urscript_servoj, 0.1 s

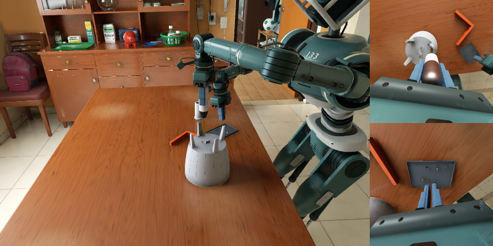R joints 49 47 -62 112 -109 96 98, 387 -190 85, -9 8 -99, -65 -76 0, 6. L joints 109 20 -100 80 -71 91 36, 502 68 300, -1 0 -100, -38 -93 0, 36. Torso joints 388. Base. Camera 595 1004 716, -2 -88 -48, -100 3 -3
servoj([0.8633, 0.8259, -1.0748, 1.9621, -1.9007, 1.6692, 1.7153]) # right
rq_move(240) # right
servoj([1.9092, 0.3476, -1.7380, 1.3993, -1.2400, 1.5834, 0.6365]) # left
rq_move(172) # left
set_torso([0.388])
set_base([0.000, 0.000, 0.0000])

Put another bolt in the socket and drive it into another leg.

servoj([0.7846, 0.9037, -1.0355, 1.9762, -1.9009, 1.5929, 1.8626]) # right
rq_move(236) # right
rq_move(254) # left
set_base([0.000, 0.000, 0.0001])
